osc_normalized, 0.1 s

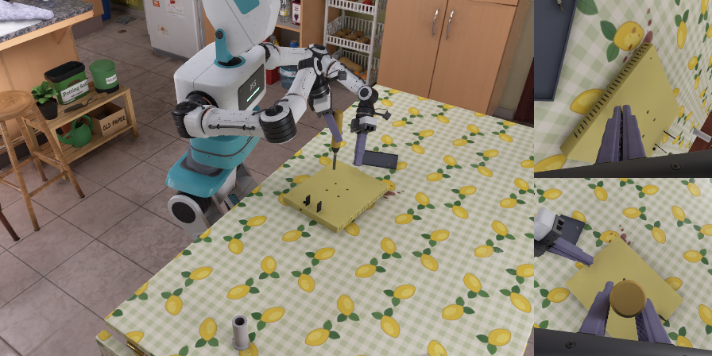R 432 50 251, 38 12 -92, 29 -96 -1, 31. L 483 181 63, 9 -67 -74, 52 -60 61, 2. Base. Camera 769 -1335 1153, -32 73 -61, 92 39 -2

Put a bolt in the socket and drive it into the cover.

[0.000, 0.000, 0.000, 0.000, 0.000, 0.000, 1.00, -0.046, -0.075, 0.002, -0.084, 0.162, 0.134, 1.00, 0.000, 0.000, 0.000]
